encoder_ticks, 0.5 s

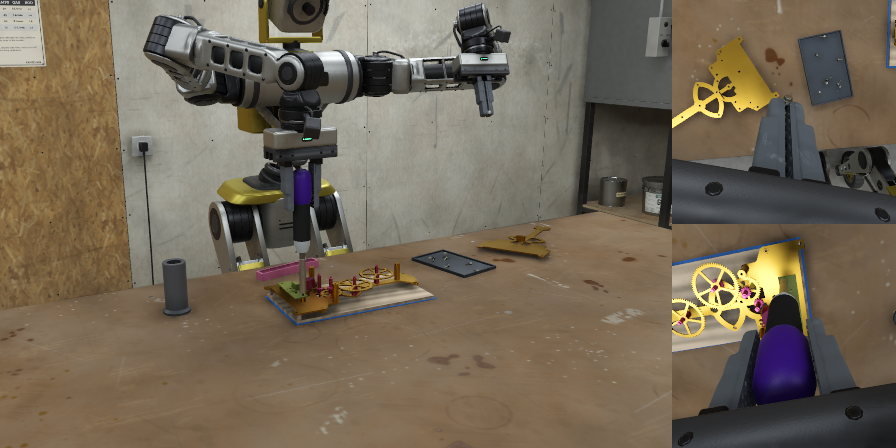R joints 110 30 -120 67 -66 80 30, 556 -225 195, -2 0 -100, 0 -100 0, 35. L joints 87 76 -58 125 -88 93 34, 399 289 305, 41 -11 -90, -26 -97 0, 2. Torso joints 373. Base. Camera 1568 -702 450, -85 46 -25, 47 88 -1
3297,2386,684,2807,1302,2962,2389,35,3035,2913,1390,3470,1048,3109,2435,2,373,0,0,2048

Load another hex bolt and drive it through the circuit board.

3287,2385,683,2807,1298,2953,2390,25,3035,2911,1390,3468,1047,3110,2435,3,373,0,0,2048
